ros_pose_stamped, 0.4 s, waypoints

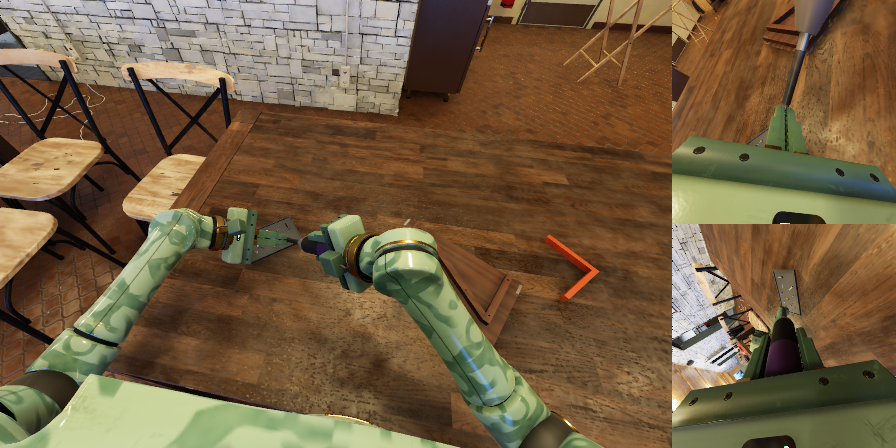R 398 88 965, 44 63 -64, -51 -41 -75, 33. L 464 195 867, 41 -72 -56, -81 -1 -58, 2. Base. Camera 130 13 1395, 60 10 -79, 16 -99 0
right_pose: {position: {x: 0.3981, y: 0.0876, z: 0.9647}, orientation: {x: -0.836, y: 0.349, z: -0.091, w: 0.413}}
right_gripper: {position: 0.0333}
left_pose: {position: {x: 0.4638, y: 0.1946, z: 0.8675}, orientation: {x: 0.538, y: -0.700, z: 0.464, w: 0.065}}
left_gripper: {position: 0.0016}
base: {forward: 0.0000, left: 0.0000, turn_left: 0.000}

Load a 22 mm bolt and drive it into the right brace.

right_pose: {position: {x: 0.3983, y: 0.0875, z: 0.9647}, orientation: {x: -0.837, y: 0.348, z: -0.089, w: 0.413}}
right_gripper: {position: 0.0224}
left_pose: {position: {x: 0.4645, y: 0.1939, z: 0.8706}, orientation: {x: 0.528, y: -0.738, z: 0.407, w: 0.102}}
left_gripper: {position: 0.0004}
base: {forward: 0.0000, left: 0.0001, turn_left: 0.000}
